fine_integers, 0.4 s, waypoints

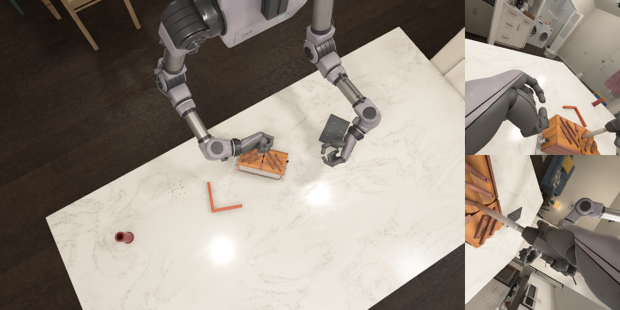R 356 -96 257, 83 51 -22, -53 85 -5, 0, tips 63 97 79, 21 36 79, 5 30 64, -10 30 63, -28 42 73. L 444 68 204, -39 -82 -41, -92 37 15, 1, tips 15 -35 109, 22 -58 110, 5 -44 74, -11 -40 66, -27 -38 60. Base. Camera 572 -395 1358, -25 14 -96, 51 86 0
35643,-9583,25685,-5377,17280,3523,0,6277,9720,7857,2069,3636,7930,500,3013,6420,-1044,2972,6269,-2774,4213,7268,44432,6838,20358,12270,-16378,6146,85,1520,-3495,10864,2184,-5781,10961,500,-4378,7429,-1127,-3966,6565,-2702,-3753,5977,0,0,0

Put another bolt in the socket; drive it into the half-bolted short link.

35643,-9583,28085,-5402,17246,3558,0,6492,9517,8022,2076,3616,7564,500,3181,6096,-1044,3086,5904,-2795,4222,7131,44460,6932,20404,12270,-16374,6144,0,1527,-3481,10862,2166,-5790,10958,500,-4379,7439,-1151,-4023,6532,-2729,-3747,5986,30,-38,-5
